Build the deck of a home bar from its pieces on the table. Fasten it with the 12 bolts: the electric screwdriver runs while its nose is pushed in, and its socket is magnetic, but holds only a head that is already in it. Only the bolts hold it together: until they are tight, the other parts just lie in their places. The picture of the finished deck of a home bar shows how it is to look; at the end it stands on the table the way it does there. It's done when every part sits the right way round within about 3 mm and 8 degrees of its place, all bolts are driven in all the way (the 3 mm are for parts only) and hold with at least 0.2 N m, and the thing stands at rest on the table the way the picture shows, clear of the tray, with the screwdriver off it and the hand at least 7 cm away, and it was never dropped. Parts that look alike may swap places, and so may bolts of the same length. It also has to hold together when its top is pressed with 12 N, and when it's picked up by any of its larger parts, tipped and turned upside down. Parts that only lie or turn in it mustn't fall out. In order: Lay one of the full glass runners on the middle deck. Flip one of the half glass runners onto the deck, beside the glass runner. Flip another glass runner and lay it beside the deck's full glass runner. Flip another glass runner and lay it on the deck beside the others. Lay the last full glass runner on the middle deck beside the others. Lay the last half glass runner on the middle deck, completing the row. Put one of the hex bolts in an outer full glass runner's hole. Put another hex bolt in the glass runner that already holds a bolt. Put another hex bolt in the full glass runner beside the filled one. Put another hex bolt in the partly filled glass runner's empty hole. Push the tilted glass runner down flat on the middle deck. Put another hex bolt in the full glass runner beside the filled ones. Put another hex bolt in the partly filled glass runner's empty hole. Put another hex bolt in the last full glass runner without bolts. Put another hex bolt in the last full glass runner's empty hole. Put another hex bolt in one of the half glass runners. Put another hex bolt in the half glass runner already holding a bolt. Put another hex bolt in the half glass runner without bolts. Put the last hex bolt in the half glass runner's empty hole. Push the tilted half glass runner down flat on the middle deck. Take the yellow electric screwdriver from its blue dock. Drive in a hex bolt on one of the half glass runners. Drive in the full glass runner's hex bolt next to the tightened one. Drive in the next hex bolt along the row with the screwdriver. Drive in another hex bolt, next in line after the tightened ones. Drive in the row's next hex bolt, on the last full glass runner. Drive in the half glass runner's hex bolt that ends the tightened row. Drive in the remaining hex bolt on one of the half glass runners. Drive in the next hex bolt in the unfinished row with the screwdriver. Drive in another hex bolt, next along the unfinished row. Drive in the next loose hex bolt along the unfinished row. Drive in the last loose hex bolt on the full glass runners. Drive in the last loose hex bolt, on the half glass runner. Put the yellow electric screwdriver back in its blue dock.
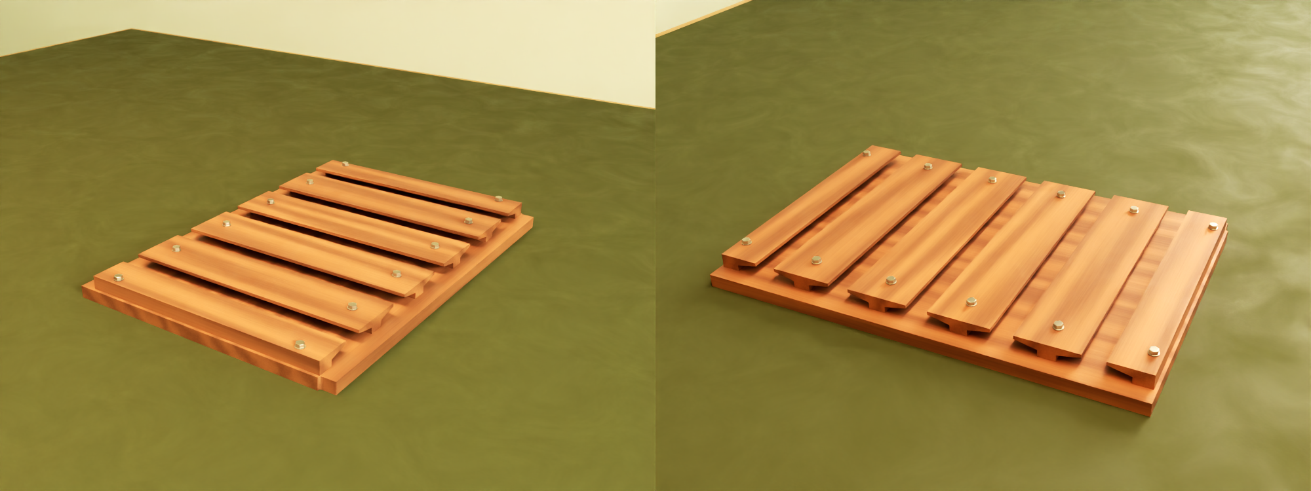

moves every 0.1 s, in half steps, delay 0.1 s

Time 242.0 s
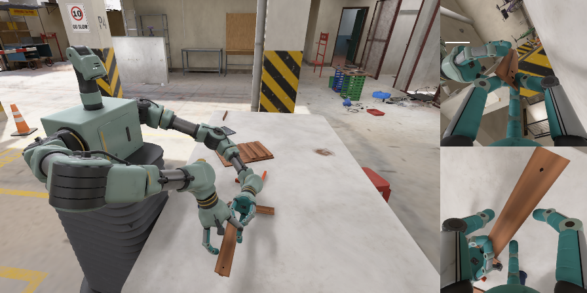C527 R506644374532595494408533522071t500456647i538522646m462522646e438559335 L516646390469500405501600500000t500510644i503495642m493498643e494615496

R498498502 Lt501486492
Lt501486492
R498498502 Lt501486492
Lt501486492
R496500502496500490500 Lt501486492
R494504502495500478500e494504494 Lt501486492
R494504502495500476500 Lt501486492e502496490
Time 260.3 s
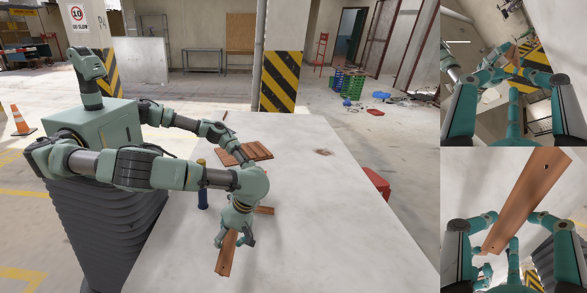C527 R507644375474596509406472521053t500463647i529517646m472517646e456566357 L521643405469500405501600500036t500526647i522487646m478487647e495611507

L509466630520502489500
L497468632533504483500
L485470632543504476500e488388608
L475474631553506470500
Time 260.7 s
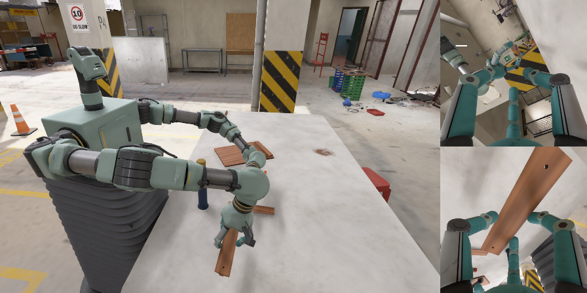C527 R507644375474596509406472521053t500463647i529517646m472517646e456566357 L524639425469510405505599509036t500526647i522487646m478487647e495602524

L469474629561508466500
L467474629569510463500
L465474629574510461500e459364569
L465474627578510459500e454380560
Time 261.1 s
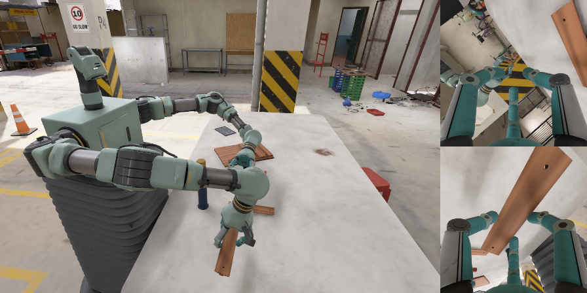C527 R507643375474596509406472521053t500463647i529517646m472517646e456566357 L520636445470541414521591536036t500526647i522487646m478487647e491582540

L465476627580510461500e452400554
L465476627581508463500e452418546
L467478627583502467500e457434538
L465478627583496471500e461452535
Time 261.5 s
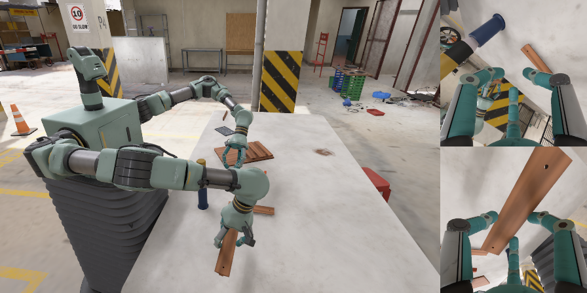C527 R507643375474596509406472521053t500463647i529517646m472517646e456566357 L515634465478576439540564566036t500526647i522487646m478487647e483565550

L465478627579486475500e465470535
L467478621573480479500e469486533
L470480611563474482500e475498527
L476484593553476486500e483504519
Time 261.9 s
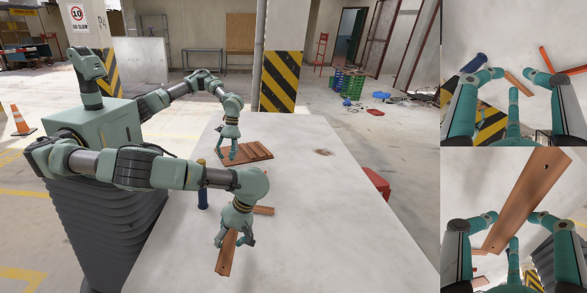C527 R507643375474596509406472521053t500463647i529517646m472517646e456566357 L510632485492596474543527586036t500526647i522487646m478487647e476559557

L481486569538478491500
L488490546526486495500
hold
L496496510508496498500
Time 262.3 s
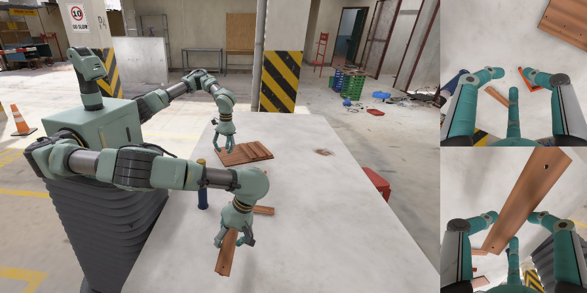C527 R507643375474596509406472521053t500463647i529517646m472517646e456567357 L507630498499600496533504594036t500526647i522487646m478487647e473559560

hold
L496496500
hold
hold
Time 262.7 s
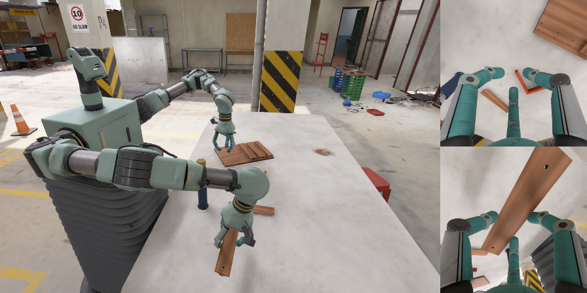C527 R507644375474596509406472521053t500463647i529517646m472517646e456566357 L507630500500600499532501595036t500526647i522487646m478487647e473559560

hold
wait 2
B499507507
B497519520
B495534535
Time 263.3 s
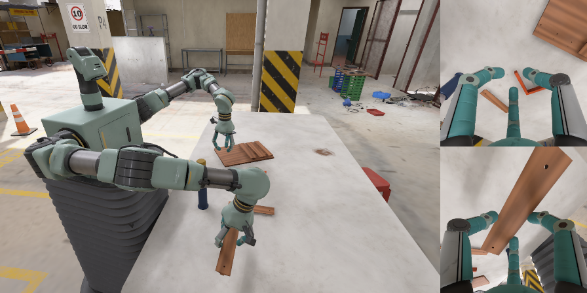C527 R508644377474596509406472520053t500463647i529517646m472517646e456566358 L507630502500600500531500595036t500526647i522487646m478487647e472559562

B492546547
B491554554
B490556556
B491552553
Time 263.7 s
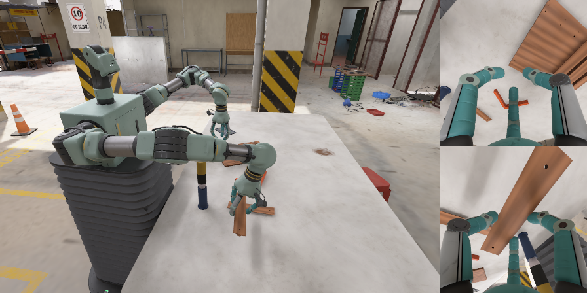C527 R520643415472596505404472507053t500463647i529517646m472517646e469566384 L501630538500600499517501598036t500526647i522487646m478487647e460559589

B493543545
B495530532
B498516516
B500510510
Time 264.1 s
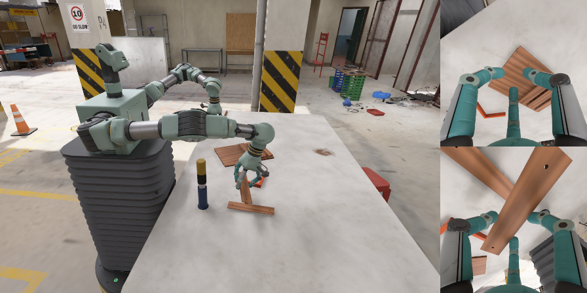C527 R525643448472596501404472496053t500463647i529517646m472517646e480567415 L492630568500600499506501600036t500526647i522487646m478487647e444558617

B502517518
B504531532
B505544545
B505553553
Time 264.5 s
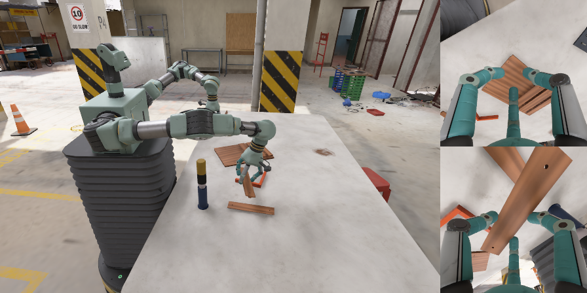C527 R529644461472596501404472490053t500463647i529517646m472517646e484567426 L489629579500600501500499600036t500526647i522487646m478487647e439559625

B505556556
B505553553
B504545546
B503534535
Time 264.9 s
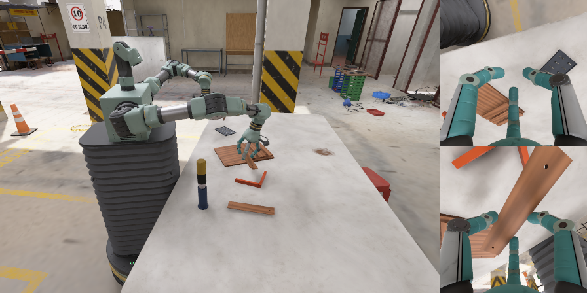C527 R533643509473596495407472476053t500463647i529517646m472517646e495566463 L476631620500600499485501599036t500526647i522487646m478487647e420559654

B502520520
hold
hold
hold
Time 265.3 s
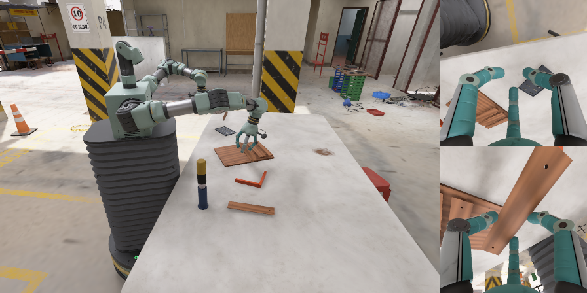C527 R533643523473596494408472471053t500463647i529517646m472517646e498566480 L471630630500600499480501598036t500526647i522487646m478487647e411558665

hold
hold
hold
hold
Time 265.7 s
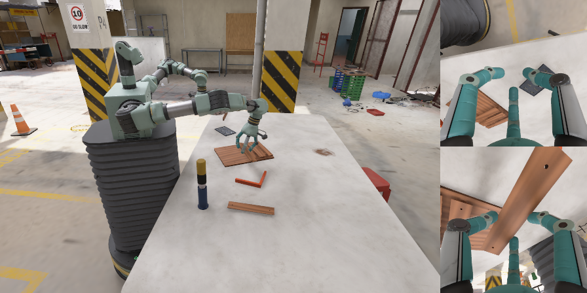C527 R533643522473596494408472471053t500463647i529517646m472517646e498566480 L471630630500600499480501598036t500526647i522487646m478487647e411559665

hold
hold
R498498496
hold
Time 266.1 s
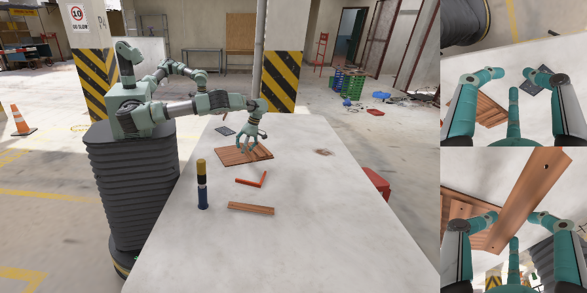C527 R533644522473596494408472471053t500463647i529517646m472517646e498566480 L471630629500600500480500598036t500526647i522487646m478487647e411559665

hold
hold
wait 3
R496498502
R496500508500500498500
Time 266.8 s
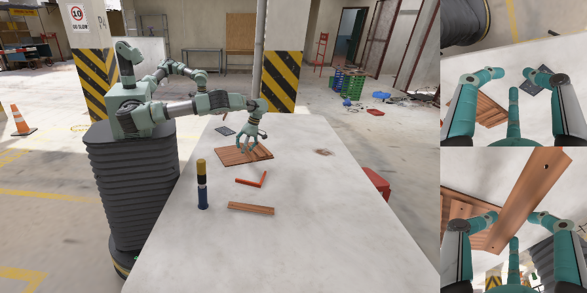C527 R533644522473596494408472471053t500463647i529517646m472517646e498567480 L471630630500600500480501598036t500526647i522487646m478487647e411559665

R493502516502500496500
R491504522502500494500
R489506530502500492500
R489508538502500492500
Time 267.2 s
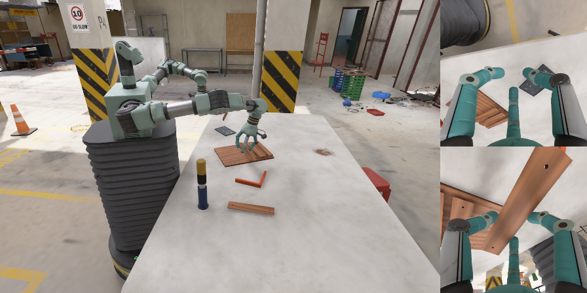C527 R533644524474596495408474471053t500463647i529517646m472517646e498567481 L471630630500600499480501598036t500526647i522487646m478487647e411559665

R486510548502500490500
R484514555502500488500
R484516563503498486500
R483520567505498484500
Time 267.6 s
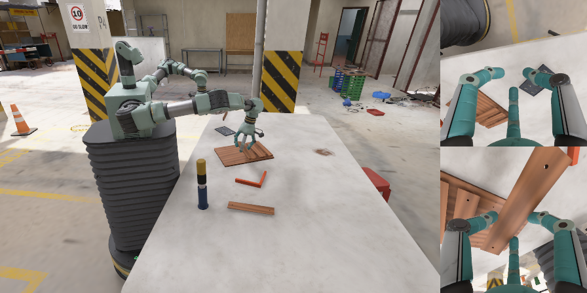C527 R531646532480598495407479471053t500463647i529517646m472517646e497567485 L471630630500600499480501598036t500526647i522487646m478487647e411559665

R483524571505498484500
R483530571505500484500
R483532567505500486500
R484532561505500486500
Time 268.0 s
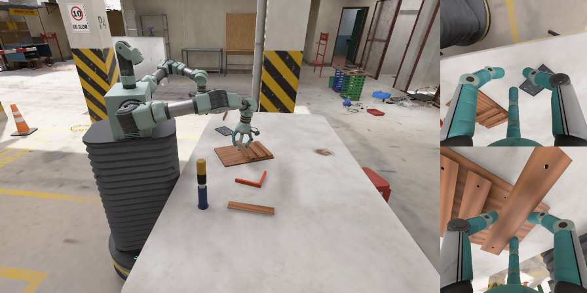C527 R529651543488599497406487470053t500463647i529517646m472517646e497569491 L471630630500600500480501598036t500526647i522487646m478487647e411559665

R486528556502500488500
R488526548502500490500
R488522540502500492500
R491522530502500494500
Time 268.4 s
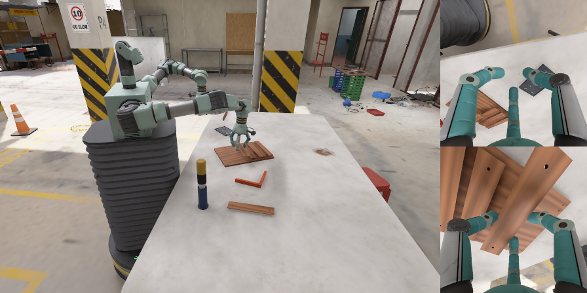C527 R528655551493600498405493470053t500463647i529517646m472517646e496572495 L471630630500600500480501598036t500526647i522487646m478487647e411559665

R491520520
R496518512502500496500
R496514506
R498510502
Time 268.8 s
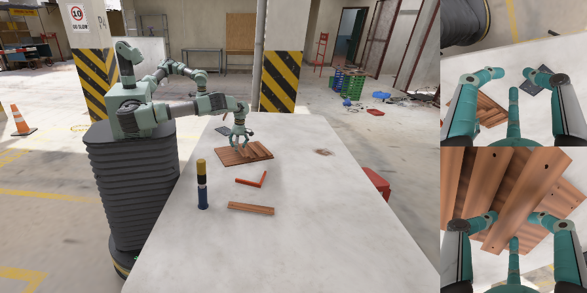C527 R527658555495600499405495470053t500463647i529517646m472517646e496574499 L471630630500600499480501598036t500526647i522487646m478487647e411559665

R496506500
R498502498
hold
hold
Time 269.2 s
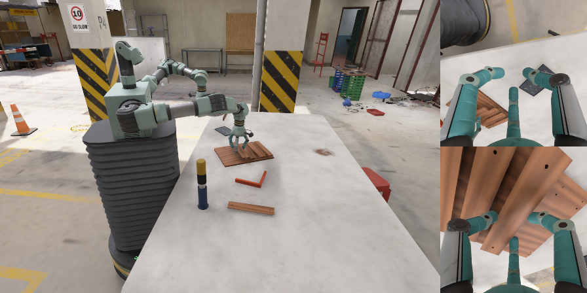C527 R527660556496600499405496470053t500463647i529517646m472517646e496575499 L471630630500600500480501598036t500526647i522487646m478487647e411559665

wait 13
R498500498
R496504496
R498510496500498500500
R498518496
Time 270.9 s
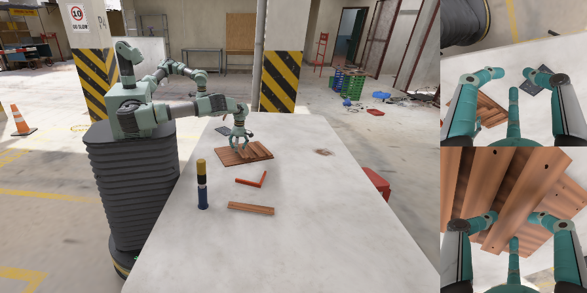C527 R527661556496600499405496470053t500463647i529517646m472517646e496576499 L471630630500600499480501598036t500526647i522487646m478487647e411559665

R500522498
R500520500
R498516498
R498510498
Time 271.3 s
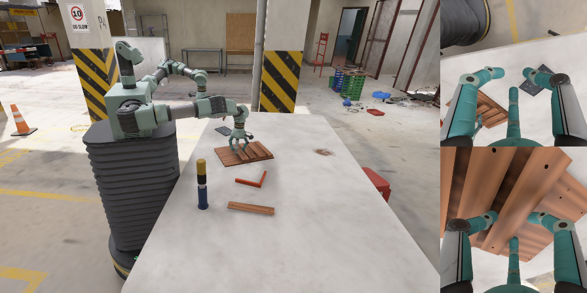C527 R527664556496600499405496469053t500463647i529517646m472517646e496578499 L471630630500600500480501598036t500526647i522487646m478487647e411559665

hold
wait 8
R498498496
R498500496
R498504498
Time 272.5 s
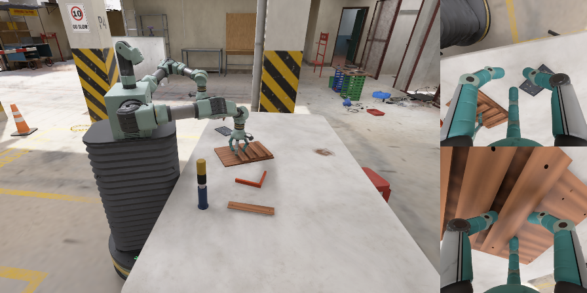C527 R527665556496600499405496469053t500463647i529517646m472517646e496579500 L471630630500600499480501598036t500526647i522487646m478487647e411559665

R496506498
hold
R496502498500500498500m500495499
hold
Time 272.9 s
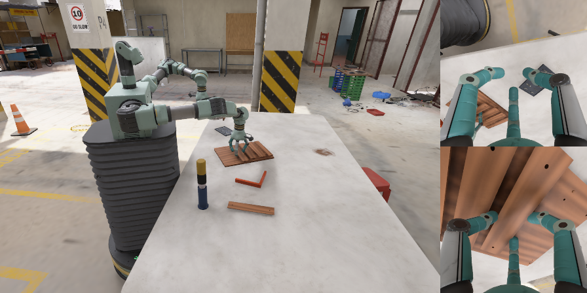C527 R527666556496600499405496469053t500463647i529517646m472517646e496580500 L471630630500600500480501598036t500526647i522487646m478487647e411559665

hold
hold
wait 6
Rt500507499i499496500m501496500
Rt500502500i500498500m500498500
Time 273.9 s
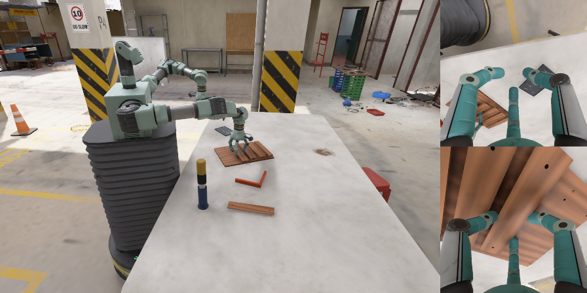C527 R527666556497600499405497469053t500463647i529517646m471517646e496580500 L471630630500600500480501598036t500526647i522487646m478487647e411559665

Rt500499500i501500500m499500500
R496502496t500498500i502501500m498501500
Rt500497500i503501500m497501500
Rt500497500m497501500
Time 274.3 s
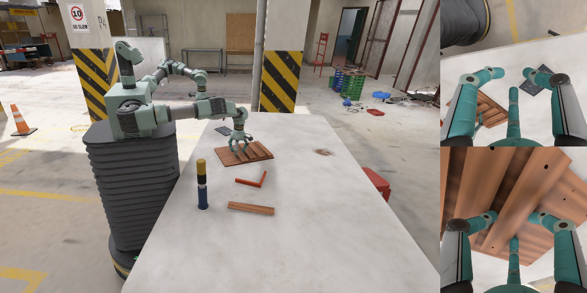C527 R527666556497600499405497469055t500462647i530518646m471518646e496580500 L471630630500600500480501598036t500526647i522487646m478487647e411559665

Rt500497500
hold
R498500496t500496501
R498498492
R501498486t500495501
R505496476
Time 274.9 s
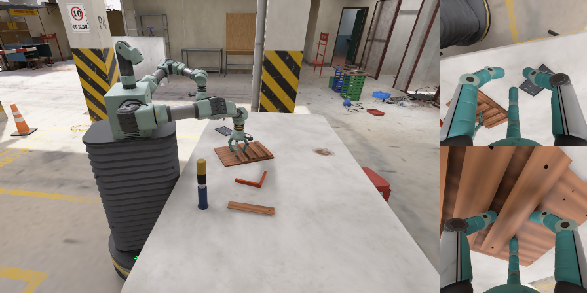C527 R527666555497600499405497469060t500460646i532519646m468519646e496579499 L471630630500600499480501598036t500526647i522487646m478487647e411559665

R507496466t500498500i502501500m499501500
R512496460t500499500
R512494458
R512490458
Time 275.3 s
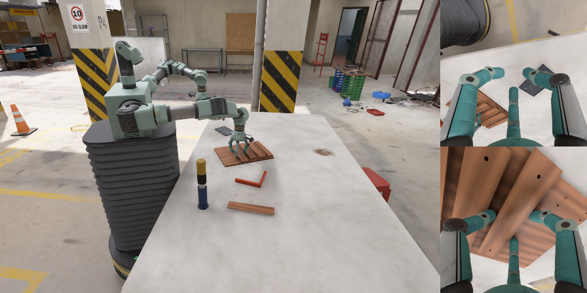C527 R528666552497600499405497469062t500459647i533520646m467520646e497579496 L471630630500600499480501598036t500526647i522487646m478487647e411559665

R512488460
R507482472
R500476488t500501500
R496462502
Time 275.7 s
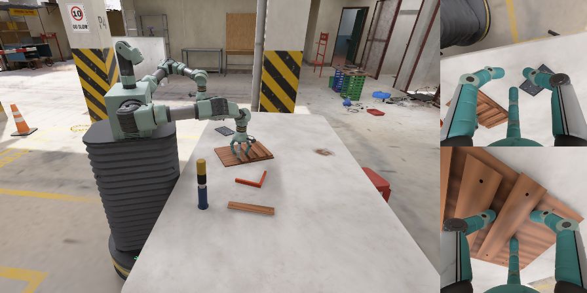C527 R530665546497600499405497469063t500458647i534520646m467520646e498577491 L471630630500600500480501598036t500526647i522487646m478487647e411559665

R493448514t500502500m499500500
R491438520i501500500
R491434522
R491442518m499500500
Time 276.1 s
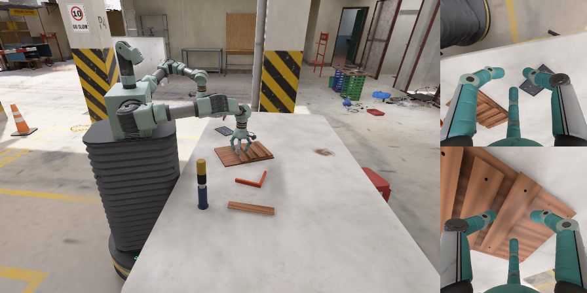C527 R530659548497600499405497469063t500460647i534520646m467520646e497573492 L471630630500600499480501598036t500526647i522487646m478487647e411559665

R491454514
R494470506
hold
hold
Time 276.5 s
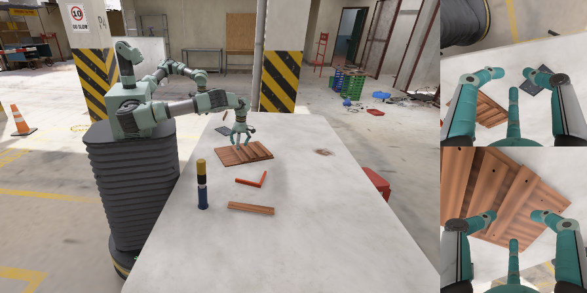C527 R529651550497600499405497469063t500460647i534520646m466520646e496569493 L471630630500600499480501598036t500526647i522487646m478487647e411559665

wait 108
Rt500499500i501500500m499500500
R501502486
R505508472t500498500i502501500m498501500
R512520446500500498500
